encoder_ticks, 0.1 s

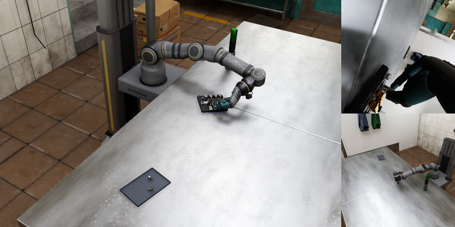R joints -6 68 -28 35 -41 103 31, 515 -187 32, -82 -36 -44, 40 -92 0, 1, tips 13 28 105, 14 46 106, 6 37 60. Torso joints 309. Base. Camera 997 -1358 949, -41 68 -61, 85 53 1
1976,2816,1730,2446,1584,3216,2400,1,13,28,105,14,46,106,6,37,60,309,0,0,2048

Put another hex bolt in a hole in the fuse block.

1973,2815,1731,2455,1586,3212,2407,0,13,31,104,13,44,105,6,37,61,309,0,0,2048
